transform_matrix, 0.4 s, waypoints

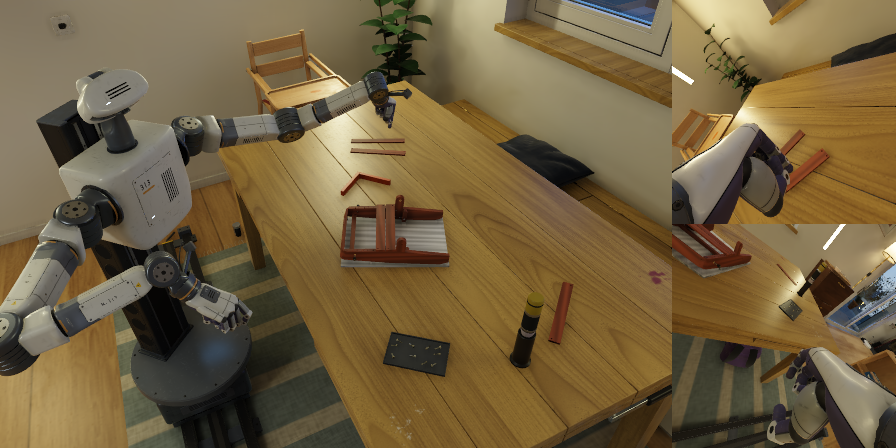R 477 -250 111, 1 0 -100, 97 26 1, 24, tips 17 19 106, 17 74 107, 7 43 75, -10 40 66, -21 39 59. L 554 731 143, 0 0 -100, 6 -100 0, 0, tips 21 -44 80, 18 -47 124, 6 -44 74, -10 -40 66, -22 -39 60. Base. Camera 1077 -845 1037, -34 70 -63, 92 39 -7
right matrix: -0.259 0.966 0.007 0.477 0.966 0.259 0.000 -0.250 -0.002 0.007 -1.000 0.111; gripper: 0.024; thumb: 0.017 0.019 0.106; index: 0.017 0.074 0.107; middle: 0.007 0.043 0.075; ring: -0.010 0.040 0.066; little: -0.021 0.039 0.059
left matrix: 0.998 0.062 0.004 0.554 0.062 -0.998 -0.001 0.731 0.004 0.001 -1.000 0.143; gripper: 0.000; thumb: 0.021 -0.044 0.080; index: 0.018 -0.047 0.124; middle: 0.006 -0.044 0.074; ring: -0.010 -0.040 0.066; little: -0.022 -0.039 0.060
base: 0.000 0.000 0.000

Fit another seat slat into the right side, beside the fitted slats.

right matrix: -0.258 0.966 0.009 0.477 0.966 0.259 0.000 -0.250 -0.002 0.008 -1.000 0.111; little: -0.021 0.040 0.059
left matrix: 0.998 0.062 0.002 0.554 0.062 -0.998 -0.001 0.731 0.002 0.001 -1.000 0.143; index: 0.017 -0.048 0.124; middle: 0.006 -0.043 0.074
base: 0.029 -0.027 0.119
